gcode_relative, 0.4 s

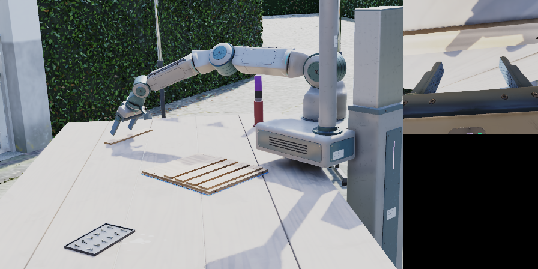R 826 339 29, 55 15 -82, -26 96 0, 90. Base. Camera -1156 1461 574, 77 -59 -25, -62 -78 -4

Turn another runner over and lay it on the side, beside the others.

G91 G1 X-1.5 Y-1.1 Z-3.2
